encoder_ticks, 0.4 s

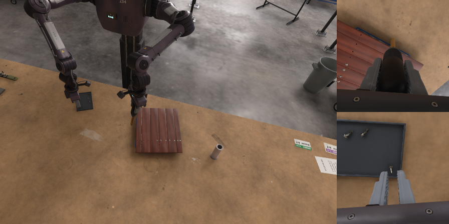R joints 96 17 -137 82 -44 12 -151, 514 -130 47, 0 4 -100, 79 61 3, 13. L joints 108 35 -123 74 -69 28 81, 581 242 227, -4 -14 -99, -75 -65 12, 33. Torso joints 769. Base. Camera 1228 452 1038, -64 -4 -77, -21 97 12
3135,2245,492,2980,1552,2179,335,13,3279,2441,654,2887,1261,2365,2967,33,769,0,0,2048

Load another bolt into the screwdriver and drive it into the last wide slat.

3122,2235,502,2958,1523,2178,308,13,3253,2433,655,2776,1215,2347,3192,1,772,0,0,2048
